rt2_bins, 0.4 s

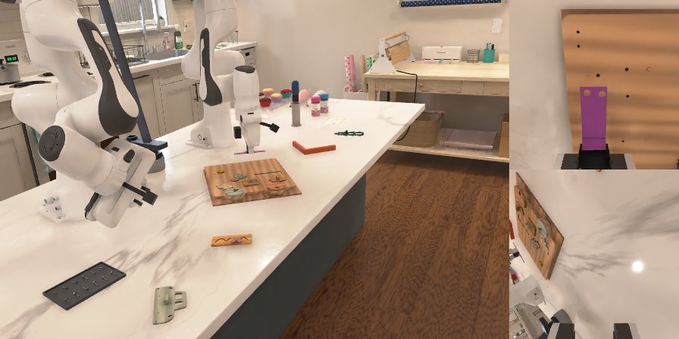R 394 -438 140, 1 72 -69, -18 -68 -71, 28. L 343 150 74, 0 -1 -100, 67 -75 0, 22. Camera 1167 -1151 567, -50 80 -35, 86 51 -6

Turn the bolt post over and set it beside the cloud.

0 107 61 117 90 126 132 166 127 129 121 129 128 129 195
